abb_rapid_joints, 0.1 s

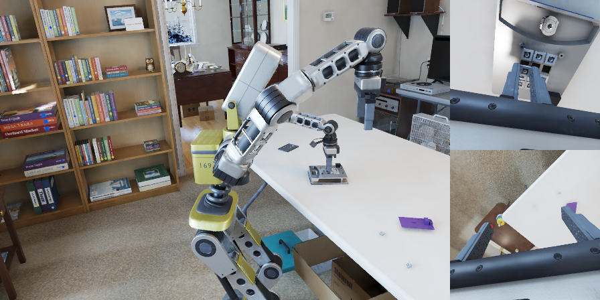R joints 148 24 -125 55 -44 115 -155, 442 -231 1277, 1 0 -100, -1 100 0, 110. L joints 74 75 -86 96 -95 79 -155, 414 421 826, 0 0 -100, -8 100 0, 17. Torso joints 362. Base. Camera 261 -1206 1580, -20 91 -37, 98 19 -8
T_ROB_R: MoveAbsJ [148.5,23.6,-124.9,54.8,-43.9,115.5,-155.1], vmax, fine, tool0;
T_ROB_R: g_MoveTo 110.0;
T_ROB_L: MoveAbsJ [74.2,75.0,-86.2,95.7,-95.0,79.0,-154.6], vmax, fine, tool0;
T_ROB_L: g_MoveTo 16.8;
Set_torso [361.8];
Set_base [0.0,0.0,0.0];

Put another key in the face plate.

T_ROB_L: MoveAbsJ [73.2,74.7,-86.5,95.0,-95.1,77.8,-154.9], vmax, fine, tool0;
T_ROB_L: g_MoveTo 12.8;
